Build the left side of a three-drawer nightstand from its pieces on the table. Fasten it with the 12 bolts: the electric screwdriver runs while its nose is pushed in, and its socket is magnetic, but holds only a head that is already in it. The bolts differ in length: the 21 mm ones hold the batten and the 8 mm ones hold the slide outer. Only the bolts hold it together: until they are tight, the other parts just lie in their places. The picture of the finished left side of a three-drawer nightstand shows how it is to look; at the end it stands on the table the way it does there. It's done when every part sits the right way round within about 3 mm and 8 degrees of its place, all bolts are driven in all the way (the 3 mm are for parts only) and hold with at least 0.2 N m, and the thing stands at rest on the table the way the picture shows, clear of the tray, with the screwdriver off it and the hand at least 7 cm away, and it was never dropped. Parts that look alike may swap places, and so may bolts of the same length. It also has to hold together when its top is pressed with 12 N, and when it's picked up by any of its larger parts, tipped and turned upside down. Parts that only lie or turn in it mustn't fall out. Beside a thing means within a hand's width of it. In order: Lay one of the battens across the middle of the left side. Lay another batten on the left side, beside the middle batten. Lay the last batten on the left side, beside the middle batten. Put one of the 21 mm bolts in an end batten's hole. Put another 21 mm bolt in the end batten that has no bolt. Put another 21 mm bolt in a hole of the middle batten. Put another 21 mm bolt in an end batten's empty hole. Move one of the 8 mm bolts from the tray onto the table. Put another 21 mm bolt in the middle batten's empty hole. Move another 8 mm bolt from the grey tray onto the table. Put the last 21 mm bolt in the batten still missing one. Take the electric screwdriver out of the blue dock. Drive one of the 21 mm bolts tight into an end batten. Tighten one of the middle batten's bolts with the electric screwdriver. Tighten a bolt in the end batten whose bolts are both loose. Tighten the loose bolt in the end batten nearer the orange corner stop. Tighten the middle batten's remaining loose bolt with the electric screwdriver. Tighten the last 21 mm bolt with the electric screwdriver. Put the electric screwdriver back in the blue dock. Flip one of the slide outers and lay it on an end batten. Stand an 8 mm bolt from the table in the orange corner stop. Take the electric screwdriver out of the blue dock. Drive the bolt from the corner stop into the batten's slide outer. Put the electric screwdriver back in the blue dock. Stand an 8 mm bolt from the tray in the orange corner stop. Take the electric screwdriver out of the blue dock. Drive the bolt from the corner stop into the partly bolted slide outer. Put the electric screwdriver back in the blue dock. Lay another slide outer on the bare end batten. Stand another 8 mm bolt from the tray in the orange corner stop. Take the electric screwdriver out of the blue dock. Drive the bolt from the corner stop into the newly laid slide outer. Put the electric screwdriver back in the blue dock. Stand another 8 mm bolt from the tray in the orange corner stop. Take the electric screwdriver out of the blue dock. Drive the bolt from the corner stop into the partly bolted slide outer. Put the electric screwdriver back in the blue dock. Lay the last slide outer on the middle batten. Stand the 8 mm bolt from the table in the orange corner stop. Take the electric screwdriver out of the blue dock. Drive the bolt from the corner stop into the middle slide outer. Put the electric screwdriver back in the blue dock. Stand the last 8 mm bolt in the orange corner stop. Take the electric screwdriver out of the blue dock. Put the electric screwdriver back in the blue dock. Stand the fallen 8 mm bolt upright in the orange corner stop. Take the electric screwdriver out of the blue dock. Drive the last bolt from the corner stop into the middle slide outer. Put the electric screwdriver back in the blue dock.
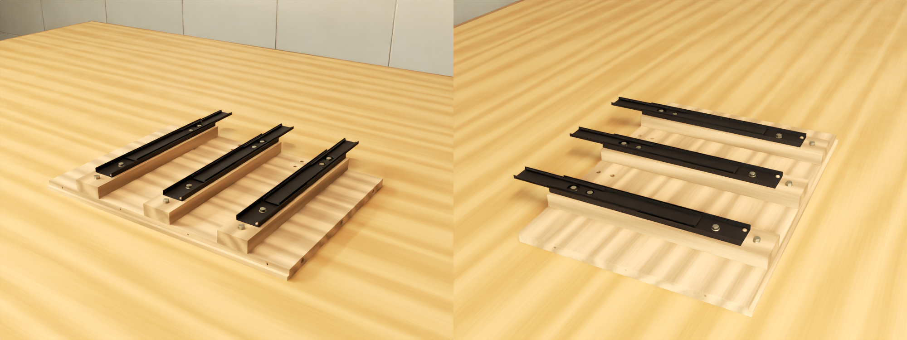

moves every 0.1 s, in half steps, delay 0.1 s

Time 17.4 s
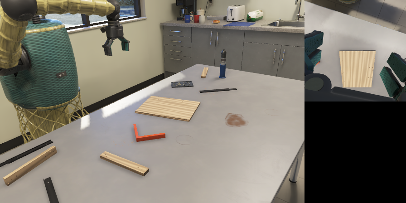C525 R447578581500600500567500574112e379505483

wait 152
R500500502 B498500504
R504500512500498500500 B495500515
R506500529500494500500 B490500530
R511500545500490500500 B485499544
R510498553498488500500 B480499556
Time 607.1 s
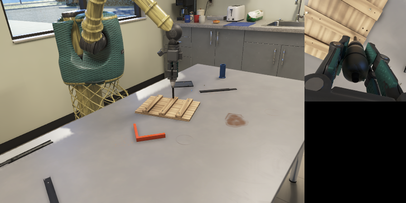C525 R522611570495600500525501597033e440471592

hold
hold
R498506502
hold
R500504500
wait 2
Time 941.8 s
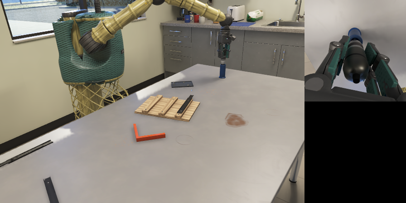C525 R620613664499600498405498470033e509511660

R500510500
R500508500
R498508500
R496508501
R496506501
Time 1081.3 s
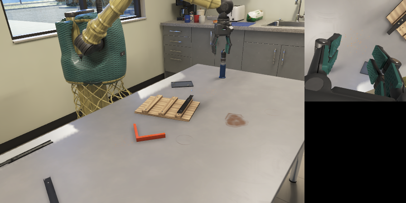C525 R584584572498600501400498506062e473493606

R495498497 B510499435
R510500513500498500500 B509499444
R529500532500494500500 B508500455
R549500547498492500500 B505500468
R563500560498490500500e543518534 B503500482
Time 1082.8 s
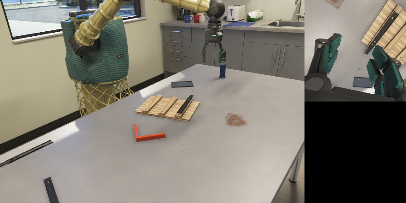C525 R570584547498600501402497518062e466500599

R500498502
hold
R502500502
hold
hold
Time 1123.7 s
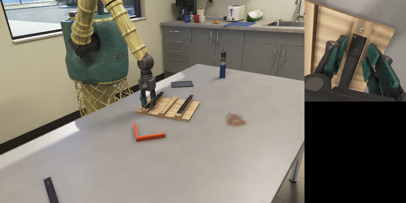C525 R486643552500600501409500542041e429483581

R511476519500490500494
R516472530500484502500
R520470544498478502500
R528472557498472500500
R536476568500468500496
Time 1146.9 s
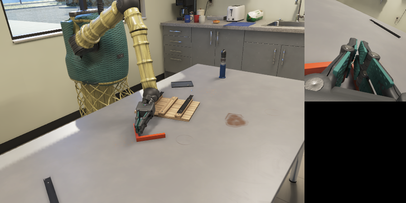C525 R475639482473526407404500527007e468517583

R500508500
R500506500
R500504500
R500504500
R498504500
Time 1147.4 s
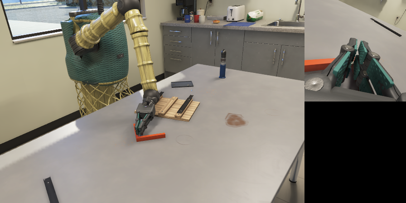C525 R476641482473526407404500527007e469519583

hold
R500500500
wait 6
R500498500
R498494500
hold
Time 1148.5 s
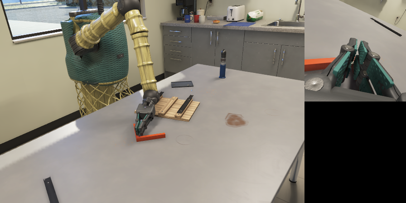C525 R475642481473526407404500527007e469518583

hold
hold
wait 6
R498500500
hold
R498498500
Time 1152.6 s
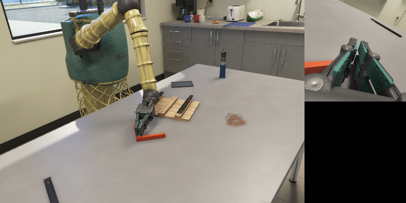C525 R475641480474526407404500527007e468518582

R500498498
hold
R500500500
hold
hold
R500498500
hold
hold
hold
hold
hold
R500500498
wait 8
R500502498
hold
R498504498
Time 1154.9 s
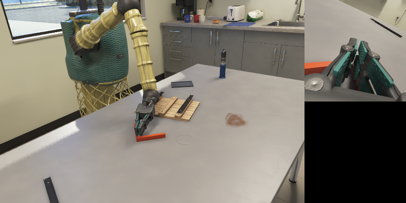C525 R475641480474526407404499527007e468519582

hold
R500502498
R500500500
hold
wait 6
R500498498500500500503
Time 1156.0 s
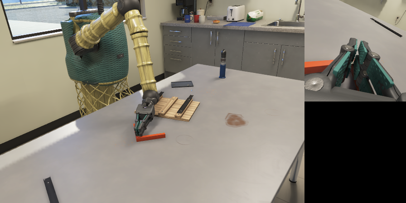C525 R475642480474526407404499527007e469519582

hold
R500498498500500500506
hold
R500498502
hold
hold
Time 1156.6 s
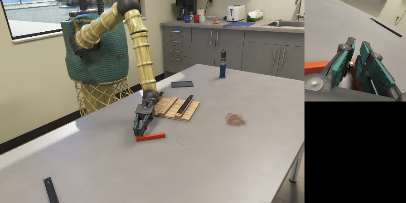C525 R475641480474526407404499527013e468519582

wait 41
R500498500
R500494502
R498486502
R498480502
R498472500
R498460498
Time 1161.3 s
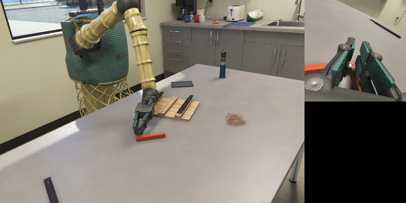C525 R475638480474526407404499527013e468515584

R489454495
R477456493e476464503
R464464489
R458474488
R462486489
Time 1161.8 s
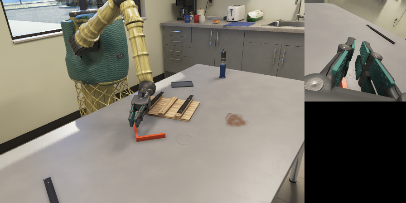C525 R469627478474526407404499527013e462506585

R473496492
R483500492
hold
hold
hold
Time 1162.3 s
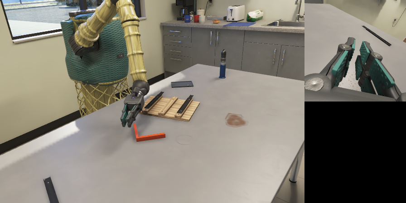C525 R463627476474526407404499527013e460506584

hold
hold
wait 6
R502498502 B500500504
R521498507500498500500e503502504 B500500515
R553500517500494500500 B500500530
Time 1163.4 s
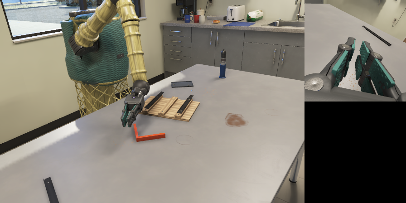C525 R466626477475526407403499526013e463506585

R581498527498490500500 B500500544
R590498533498490500500e528508528 B500500554
R580500537500490500500 B500500563
R566500535500490500500 B500500569
R551498531500492502500 B500500572
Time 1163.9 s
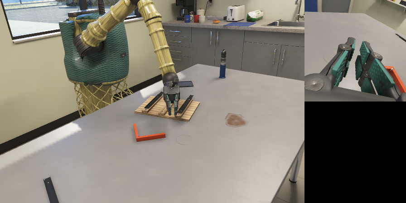C525 R529627505502526403400500498013e493508610

R531498522 B500500571
R507500507 B500500566
R486500490500500498500e494498487 B500500558
R470498474500504498500 B500500548
R455498456500506500500 B500500535
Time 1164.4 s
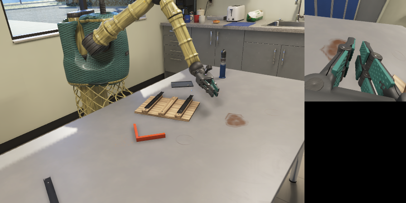C525 R578626545527525407404499472013e513508634

R443500440500508500500e491492463 B500500520
R433500429500512500500
R433500431500512500500
R448500451500508500500e489494467
R472498474500504500500
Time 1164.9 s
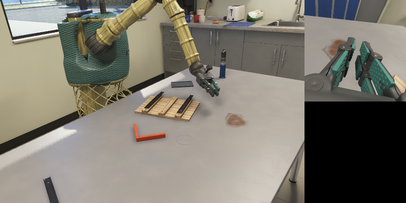C525 R571627538523526406403499476013e514506629

R486498486
R495498497500502500500
hold
hold
R500500500
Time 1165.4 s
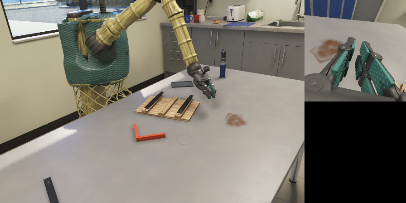C525 R568626535522526406403499478013e513506627

hold
hold
R500498502
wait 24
R500494502
R503484504502502500500
R504470512506506501500
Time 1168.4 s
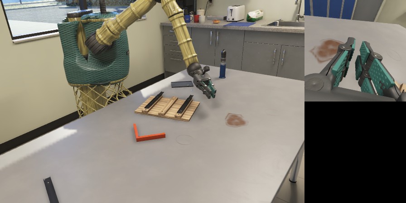C525 R568626535521526406402499478013e512504628

R507460519508510501500
R511452531510514503500e471458510
R514444540514518502505
R517438550518520501500
R523434561522524501503e456452492
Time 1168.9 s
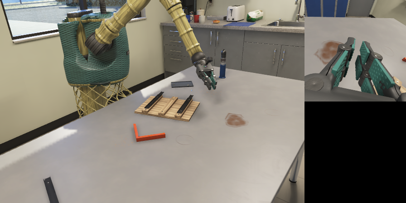C525 R570613543509536407400500490019e504493631

R533436572524528501500
R537444577526528500506e473476480
R539452585526528498500
R536456594526530496506e492494489
R536462598525530494500
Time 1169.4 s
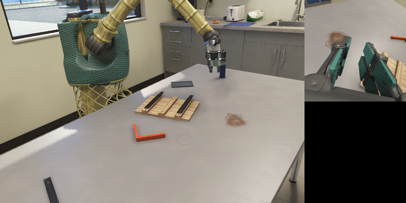C525 R579598564487557418401500515032e497486628

R540470595525530494506e509512493
R540478595523530493500
R539484601523530491506
R538488608525530490500e521520505
R536488606525530488505
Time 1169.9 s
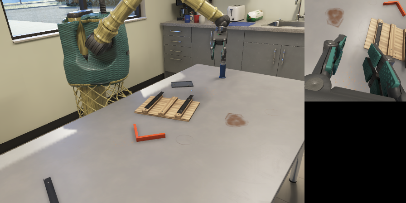C525 R589591589473573437408501540049e500489629

R537492600522530487500
R541494601522530487506
R543494601522530485500e521524507
R543492599520530483506
R542494597519530481500
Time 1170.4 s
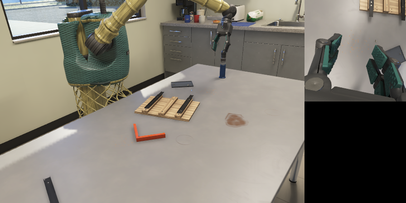C525 R601588620470589465424501565065e506495633

R545496599519532479500
R547500602519534477500
R549506602519534475500e512512516
R544512595517532475500
R538518581515530476500
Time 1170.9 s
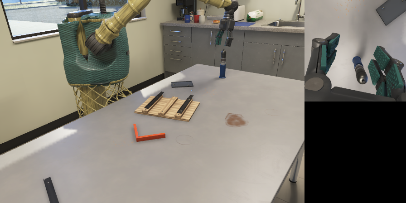C525 R613588648482598488447501585068e509498639

R530518568511528478505
R524514555509524480500
R518512540508518485497
R510512525506514489500
R504510512503508493500
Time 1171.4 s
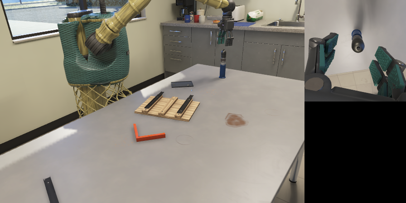C525 R620592663497600498467501594070e509497643

R501504504
hold
hold
hold
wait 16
R500506500
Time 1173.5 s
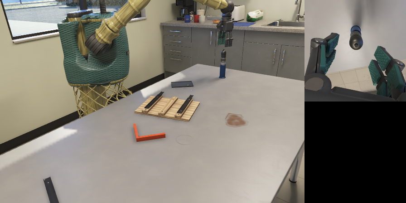C525 R620593664499600499469501595070e509496643

R500516500
R500530502
R500542502
R500552500
R500558500500500498492
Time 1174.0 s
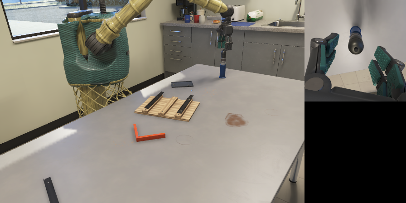C525 R620602664499600499469501595070e511500643

R498560498
R496558499500500500489
R496544501
R498528500
R498518500
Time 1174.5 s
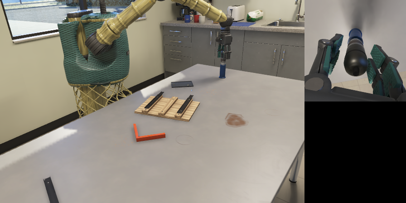C525 R620615664500600499469501595056e514504644

R500512500
hold
hold
hold
hold
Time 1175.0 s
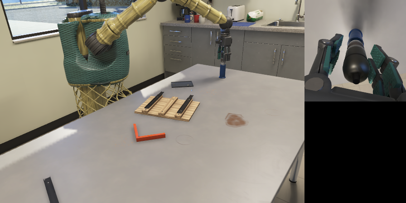C525 R620617664500600499469501595056e515505644

hold
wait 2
R500500500500500500488
R498498500
R498498500500500500460
R498498500500500500460
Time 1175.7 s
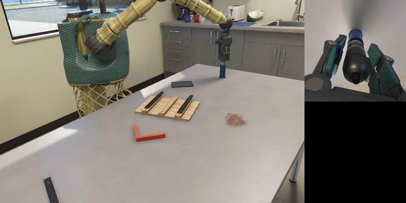C525 R620617664500600499469501595033e515505643

R500500500500500500467
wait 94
R500498500
R498494502
R498488502
R496478503
R498468500e493488491
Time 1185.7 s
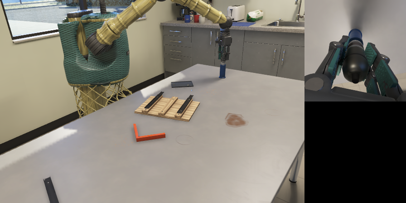C525 R620615664500600499469501595033e514503644

R502458500
R502446498500502500500
R496438499
R489434495500508500500
R486434490500514500500
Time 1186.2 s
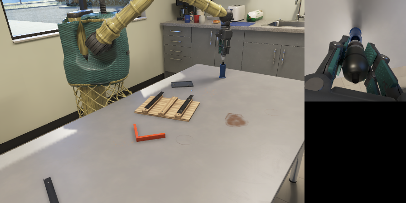C525 R619602664500600499471501596033e509497643

R483440480500522500500
R473448468500530500500
R460458449498538502500
R453466440500546502500
R445478429500550502500
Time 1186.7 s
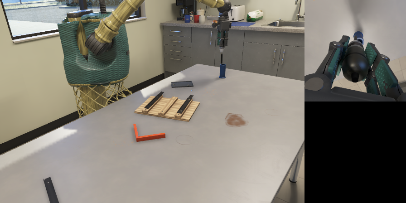C525 R612589654500600499498501600033e499486641

R440484420500552500500
R435488416500550500500
R433492417500548500500
R434494419498548502500
R434492423498546502500
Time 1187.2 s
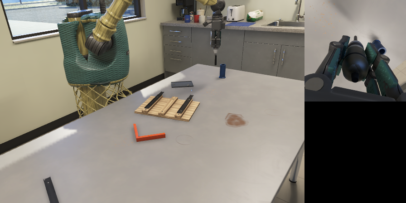C525 R595586632500600500545500589033e485474637

R435490425498544502500
R434492421500544500500e457472484
R436494418500544500500
R433498415500544502500
R432496421498542502500
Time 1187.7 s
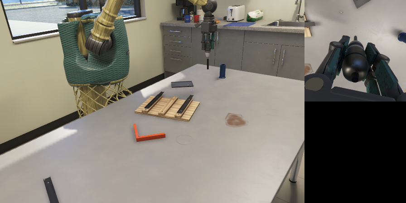C525 R577585610500600500578500562033e474466633

R433494427498542500500
R435492427498542500500
R439494426500542502500
R438498422500542502500
R434500419498542500500
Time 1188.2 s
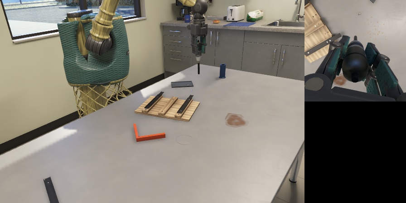C525 R559584589500600501597500526033e466462631

R432502419498540500500
R432504421498542500500e483496482
R436506420498542500500
R436504420500542502500
R436500422500542502500
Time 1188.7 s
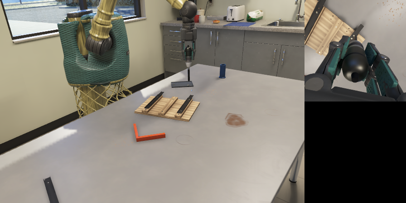C525 R540586566500600500599500486033e461461626

R434502421498542500500
R436504420498540500500
R438506420500542502500
R438508420500542502500
R440508422498542500500
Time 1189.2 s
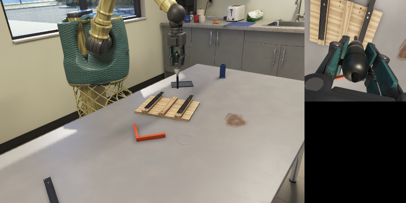C525 R524587546500600501587501451033e460462621

R437508424498542500500
R431510425498542500500
R430512421498544500500e502514461
R432512419498544500500
R434512419500544502500
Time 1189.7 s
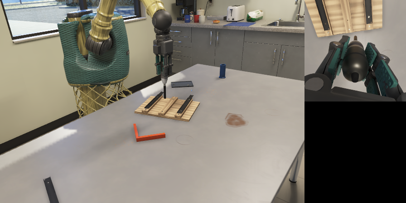C525 R504591522500600501557500418033e461466609

R438514420500544502500
R440518422498546500500
R440524424498546500500
R438526424498548500500
R436526422498550500500
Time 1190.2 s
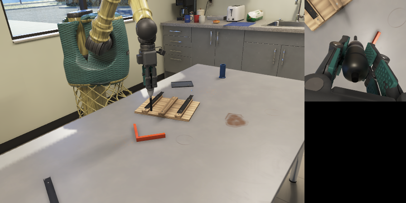C525 R487597499500600501516501401033e465474595

R441528430498548500500
R452530444498544500500e511536452
R461530457498540502500
R467528466498534502500
R476524477500524500500
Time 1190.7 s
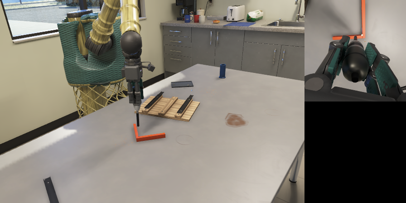C525 R474605484499600501477501403033e468482585

R484518486500516500500
R491510495498510500500
hold
hold
R500494502500500500500
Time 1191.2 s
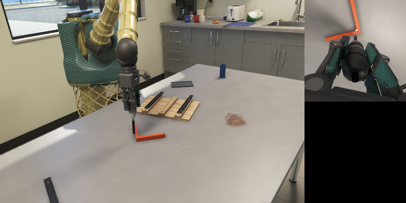C525 R471610480499600500463500407033e470487581

hold
hold
hold
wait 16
R500498502
R502498502500500498500
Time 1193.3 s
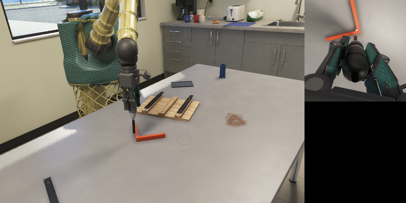C525 R471610479499600500463500407033e470487581

R506500499
R508502499500500498500
R510502499500500498500
R510500499499500496500
R510500499
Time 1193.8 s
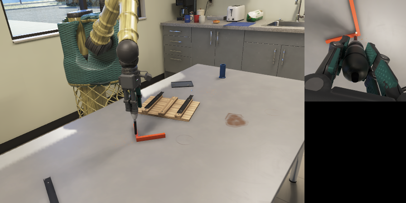C525 R473611479501600501463501407033e469487579

R510500499500500498500
R508500501
R506498501
R504496501500500502500
R505496503
